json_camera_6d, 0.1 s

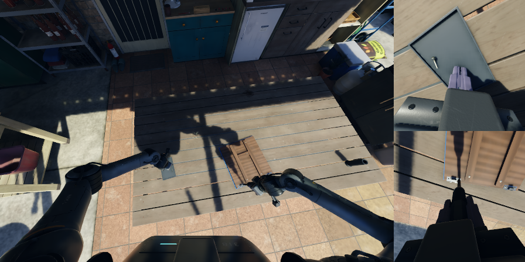R 327 312 758, 0 37 93, 78 -58 23, 29. L -215 253 961, 0 36 93, -90 -41 16, 2. Base. Head 0 69. Camera 1002, 0 -36 -93
{"right": {"position": [0.327, 0.312, 0.758], "rotation": [-0.625, -0.726, 0.286, 0.780, -0.580, 0.233], "gripper": 0.029}, "left": {"position": [-0.215, 0.253, 0.961], "rotation": [-0.442, 0.836, -0.324, -0.897, -0.413, 0.160], "gripper": 0.002}, "base": [0.000, 0.000, 0.000], "head": [0.001, 1.200]}

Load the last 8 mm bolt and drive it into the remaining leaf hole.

{"right": {"position": [0.327, 0.314, 0.762], "rotation": [-0.624, -0.729, 0.283, 0.782, -0.580, 0.229], "gripper": 0.000}, "left": {"position": [-0.215, 0.254, 0.961], "rotation": [-0.442, 0.836, -0.324, -0.897, -0.412, 0.161], "gripper": 0.000}, "base": [0.000, 0.000, 0.000], "head": [0.002, 1.200]}
